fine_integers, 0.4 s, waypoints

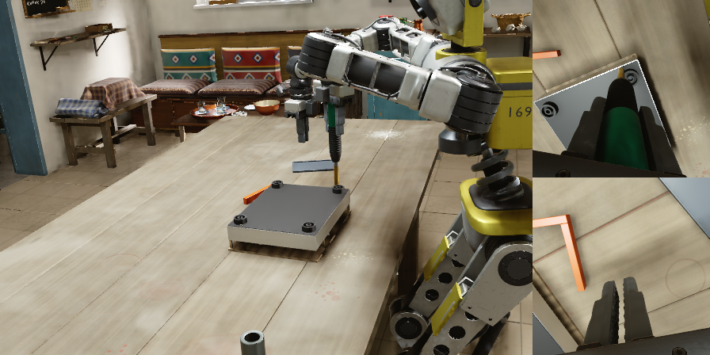R 430 -351 152, 0 0 -100, -42 -91 0, 7. L 322 -155 233, 0 0 -100, -66 75 0, 31. Base. Camera 217 1303 647, 19 -92 -34, -98 -17 -7
42999,-35067,15186,30637,-6797,8,710,32222,-15501,23326,-11012,29420,-11,3122,0,0,0

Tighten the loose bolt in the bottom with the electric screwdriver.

43008,-35076,15178,30635,-6796,4,855,32114,-15639,23326,-11887,29017,27,0,-11,2,-1
